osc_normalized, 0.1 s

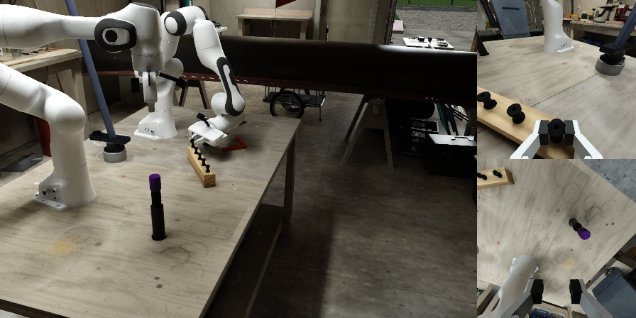R 423 -402 1161, 0 0 -100, 48 -88 0, 31. L 340 110 848, -52 -81 -27, -84 54 1, 17. Camera 1007 -1458 1511, -26 88 -40, 96 29 2

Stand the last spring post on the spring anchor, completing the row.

[0.000, 0.000, 0.000, 0.000, 0.000, 0.000, 0.23, -0.005, -0.007, -0.006, 0.000, 0.000, 0.000, 1.00]
